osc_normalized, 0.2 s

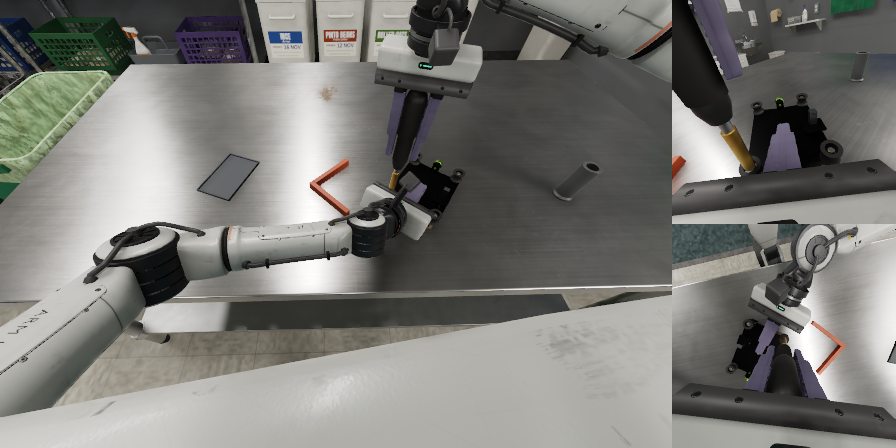R 486 -195 177, 0 0 -100, 47 88 0, 34. L 493 -270 44, 61 -68 -40, -75 -67 0, 0. Camera 140 -12 481, 55 -9 -83, -17 -99 0

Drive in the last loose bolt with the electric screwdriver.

[0.001, -0.005, -0.010, 0.000, 0.000, 0.000, 0.62, 0.000, 0.000, 0.000, 0.000, 0.000, 0.000, 1.00]
